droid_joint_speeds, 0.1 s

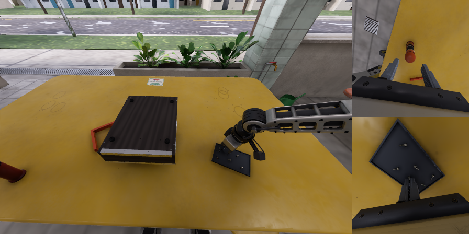R joints 96 54 -126 116 -105 56 -147, 383 -225 16, 9 6 -99, -55 84 0, 2. L joints 94 99 -74 85 -92 110 -95, 281 607 254, 1 0 -100, 99 16 1, 59. Torso joints 368. Base. Head 0 45. Camera 121 0 483, 71 0 -71, 0 -100 0

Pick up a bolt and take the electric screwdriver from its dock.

[0.00, 0.01, 0.00, 0.01, -0.01, 0.00, 0.00, 1.00, -0.02, 0.00, 0.02, -0.10, -0.03, -0.01, -0.10, 0.46, 0.002, 0.000, 0.000, 0.00, 0.00, 0.00]
